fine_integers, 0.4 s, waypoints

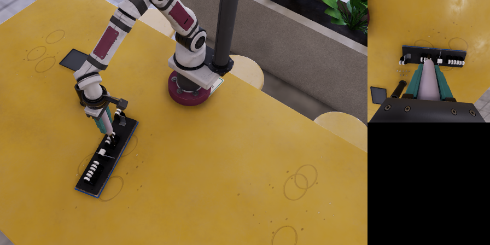R 380 -46 928, -1 0 -100, 96 29 -1, 29. Camera 673 495 1875, -41 -32 -85, -62 79 0
38013,-4618,92799,-18726,-25154,129,2920

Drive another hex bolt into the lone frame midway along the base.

38073,-4629,91754,-18779,-25142,106,0
